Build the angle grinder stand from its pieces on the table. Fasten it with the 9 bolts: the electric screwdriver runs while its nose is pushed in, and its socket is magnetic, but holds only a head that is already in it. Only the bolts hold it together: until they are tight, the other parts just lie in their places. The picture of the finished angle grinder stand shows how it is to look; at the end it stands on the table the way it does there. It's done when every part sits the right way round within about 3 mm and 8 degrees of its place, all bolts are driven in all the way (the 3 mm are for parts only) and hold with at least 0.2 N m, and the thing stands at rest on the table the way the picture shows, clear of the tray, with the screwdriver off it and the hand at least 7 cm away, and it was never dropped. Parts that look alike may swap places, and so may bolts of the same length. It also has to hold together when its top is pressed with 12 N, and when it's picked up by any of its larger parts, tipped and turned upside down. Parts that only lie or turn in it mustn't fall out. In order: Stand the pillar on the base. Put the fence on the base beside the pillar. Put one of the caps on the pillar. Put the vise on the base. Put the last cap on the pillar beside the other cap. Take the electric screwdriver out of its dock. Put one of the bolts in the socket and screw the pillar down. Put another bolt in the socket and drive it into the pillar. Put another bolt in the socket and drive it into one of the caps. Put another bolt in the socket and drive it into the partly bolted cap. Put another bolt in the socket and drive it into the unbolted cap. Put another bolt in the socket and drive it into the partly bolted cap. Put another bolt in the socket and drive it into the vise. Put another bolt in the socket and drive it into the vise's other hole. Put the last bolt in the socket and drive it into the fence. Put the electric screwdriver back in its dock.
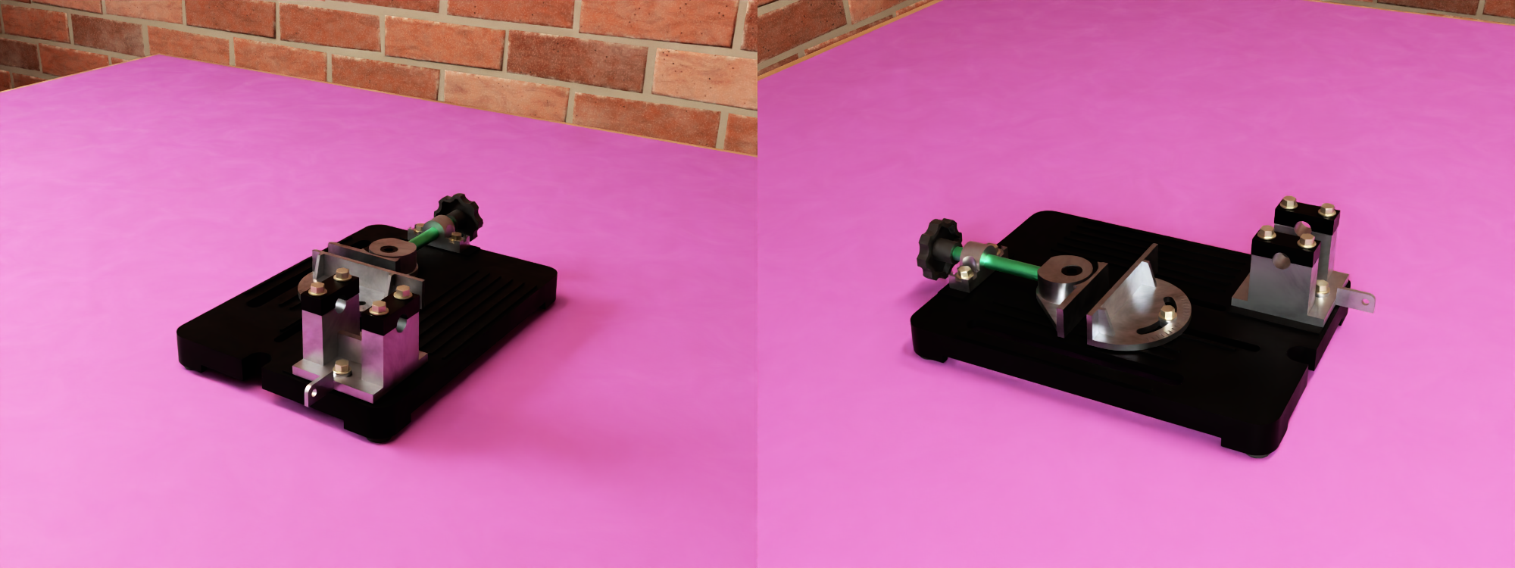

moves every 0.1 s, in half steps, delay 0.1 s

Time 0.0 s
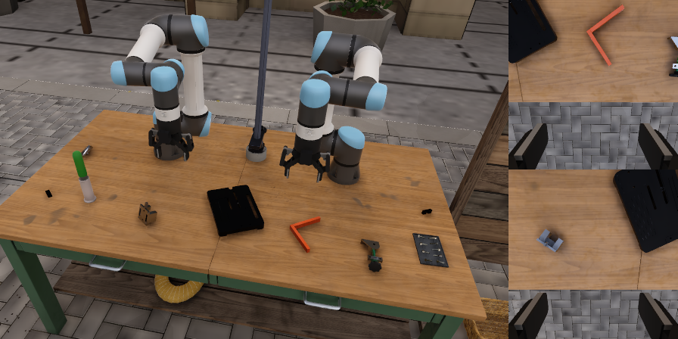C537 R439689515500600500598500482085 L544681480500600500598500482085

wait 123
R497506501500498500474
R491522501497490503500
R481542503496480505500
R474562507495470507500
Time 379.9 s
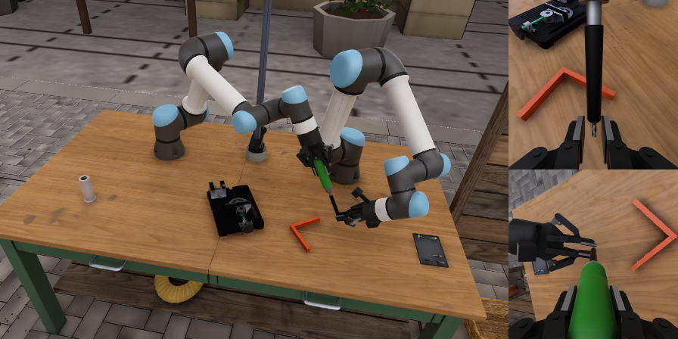C537 R568701517541586470419549533033 L588739502436563545558500581017

R494486504 L509494495
R488474508 L514486493
R480464513501500503500 L519480486
R461456521504502506500 L530476478490508503500
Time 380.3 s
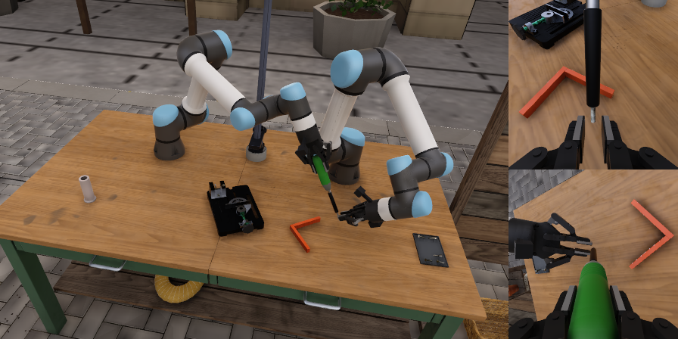C537 R566698519541586471419549533033 L590737501436563545558500581017

R441458530508504507500 L545478475474522507500
R420464537510504508500 L560484474460534510500
R406472540511504511500 L571496474451544510500
R401476542512506513500 L575506479447552509500
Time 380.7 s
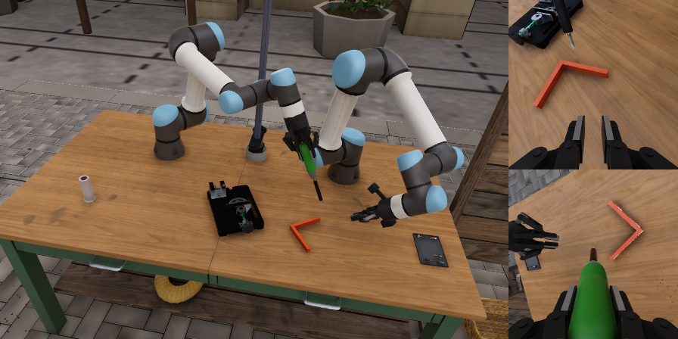C537 R549689527534591475417542538033 L603733495442571541574525562017

R400482544512506513500 L578514484448556507494
R399486543512506513500 L577518486448556507500
R399488543514506514500 L577520486450558506500
R397490543513508516500 L576520487452560500504
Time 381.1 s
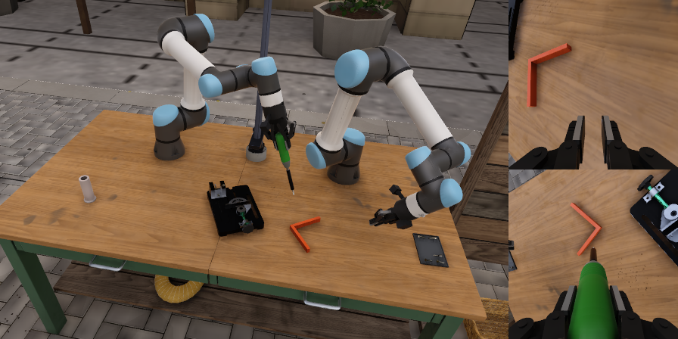C537 R527686536525595482416530545033 L620737491453582533588546513017

R397490543511508515500 L576522487453562498500
R397492541511506515500 L576524487456562497500
R396492540511506515500 L577526486458564496500
R398496539512506513500 L575524485462566493500
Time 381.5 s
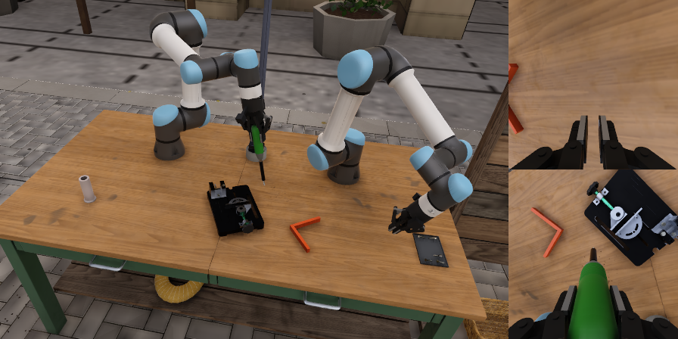C537 R505684546515598489416518551033 L636742488466591523580541457011

R399498537512508513500 L575524485465568490500
R401502538511508515500 L577526486468568489500
R408508536509506514500 L575528489470570490500
R425520530507504514500 L577526490470572488500
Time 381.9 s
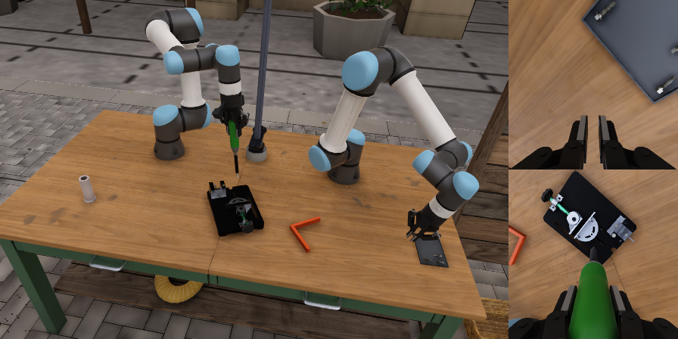C537 R487685553507600495417508556033 L651746485479597515554524419011

R448530522506504511500 L577524486474572485500
R473532513505504509500 L572524486480566485500
R490526504 L565522487484562485500
R497520501 L553520491486550486500
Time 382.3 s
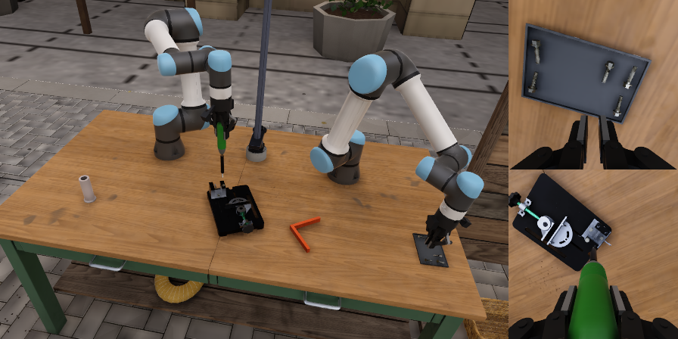C537 R477692557500600500419500558033 L669752482494600504502504400011

R499518502 L539516494489538489500
R500512500 L523510496496524494500
L509504499
hold
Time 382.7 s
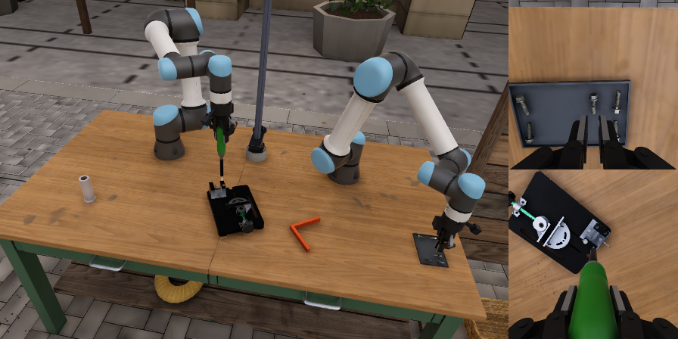C537 R477695557500600500419500558033 L675754481499600501482500402011

hold
L500500500498500499500
hold
hold
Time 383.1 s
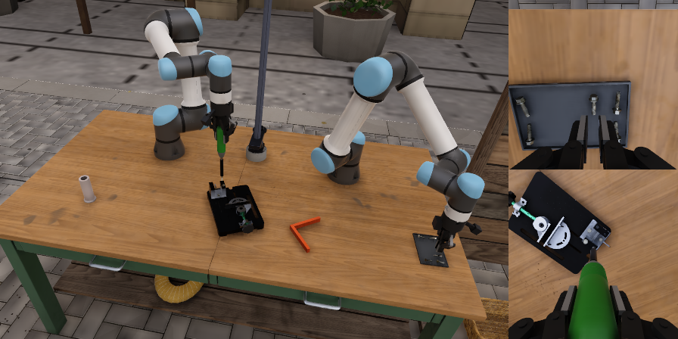C537 R477694557500600500419500558033 L674754481499600500482500402011

hold
hold
hold
hold
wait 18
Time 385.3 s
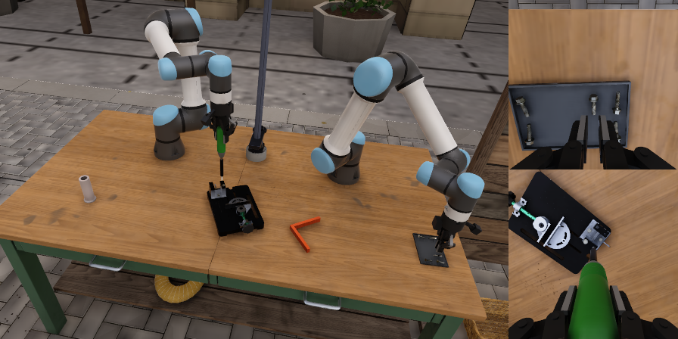C537 R477694557500600500419500558033 L674754481499600500482500402011

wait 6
R500500500
R499502502
R499504502
R499506502
R500506500
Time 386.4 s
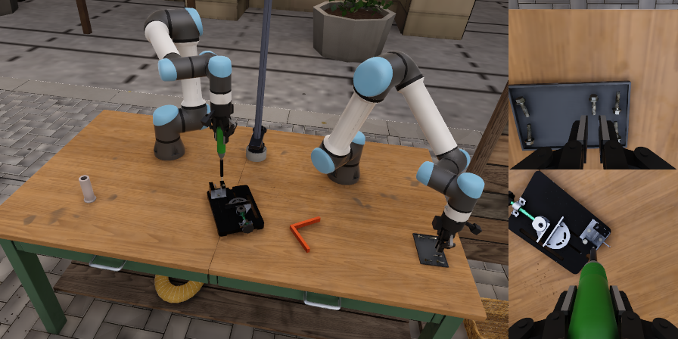C537 R477696558500600500419500558033 L674754481499600500482500402011

R500506500
R502506501
R502508501
R500508500
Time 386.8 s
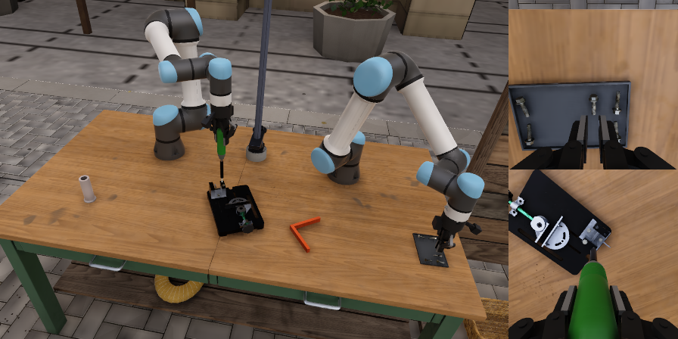C537 R477698558500600500419500558033 L674754481499600500482500402011

R500506500
R500506500
R500506500
R500506500
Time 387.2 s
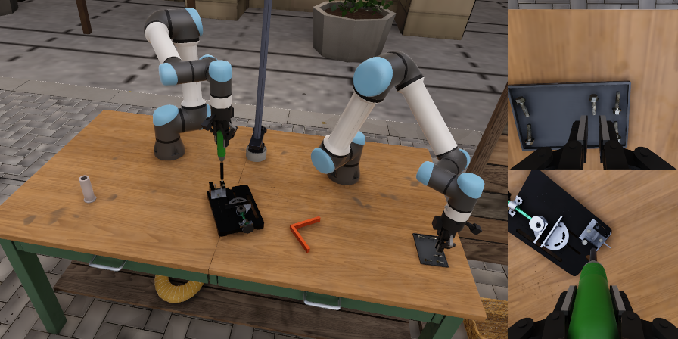C537 R477700558500600500419500558033 L674754481499600500482500402011

R500504500
R500504500
R500504500
R500498500
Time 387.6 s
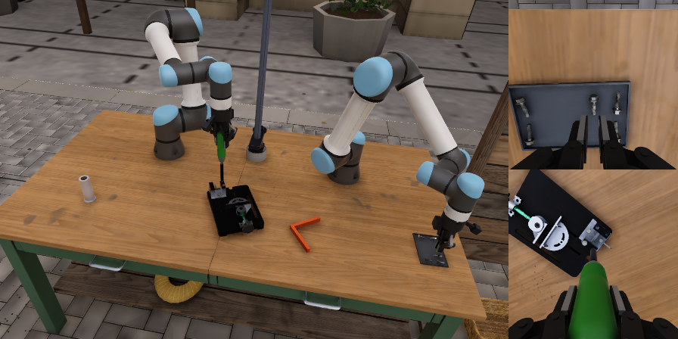C537 R477700558500600500419500558033 L674754481499600500482500402011

hold
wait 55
R502502501
R502506501
R500510500
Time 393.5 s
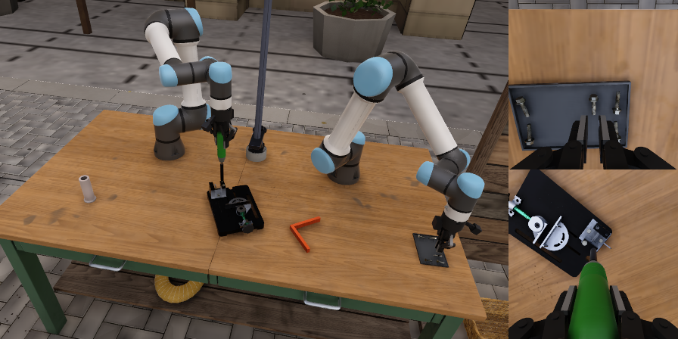C537 R477700558500600499419500558033 L674754481499600500482500402011

hold
hold
hold
hold
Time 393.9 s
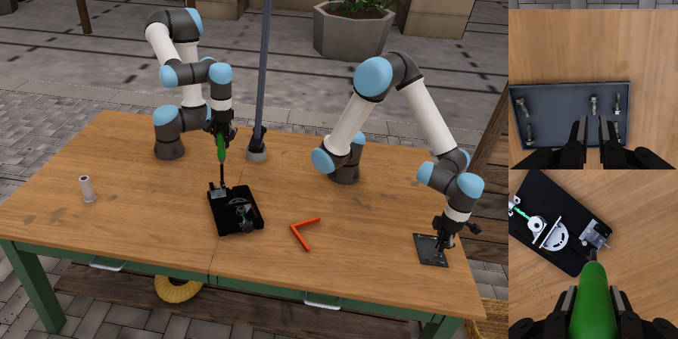C537 R477701558500600500419500558033 L674754481499600500482500402011

hold
hold
R500508500
L500504500
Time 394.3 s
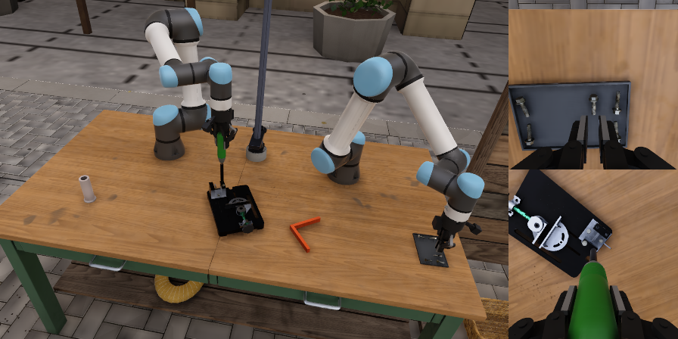C537 R477701558500600500419500558033 L674754481499600500482500402011

L500510500
L500518500
R500508500 L499524497
L499526497
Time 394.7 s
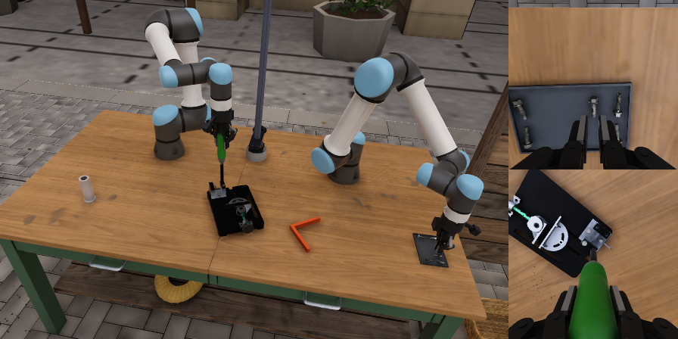C537 R477701558500600500419500558033 L675757481499600500482500402011

L500524500
L502516501
R499508502 L501510503
L500506500
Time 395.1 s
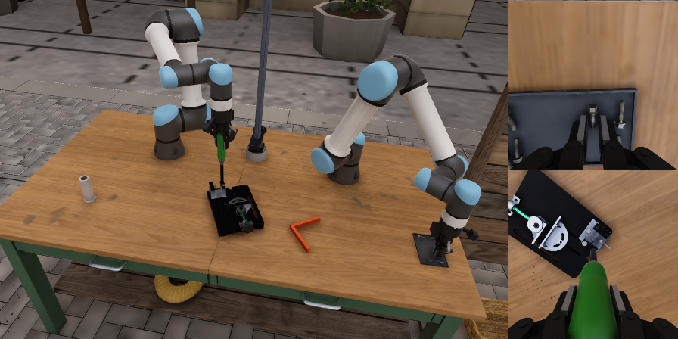C537 R477702558500600500419500558033 L675761481499600500482500402011

L500506500
R500508500
hold
L500500500500502500495
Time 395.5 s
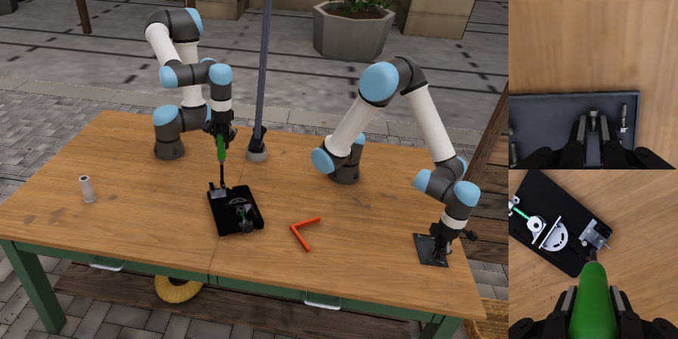C537 R477702558500600499419500558033 L675762481499600500482500402011

L500500500500502500489
R500508500
hold
hold
